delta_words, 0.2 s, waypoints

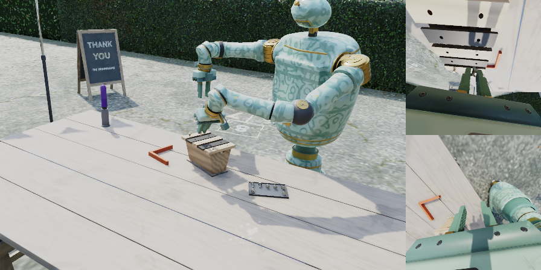R 23 457 1648, 0 100 0, 78 0 63, 34. L 18 519 1337, -29 83 49, -89 -4 -46, 14. Base. Camera 692, 2 38 93, 100 -4 0

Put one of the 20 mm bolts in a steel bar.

R right 0 tipaway 0 L left 20 down 10 away 14 tipaway 5 ccw 2 close 14 B500500500
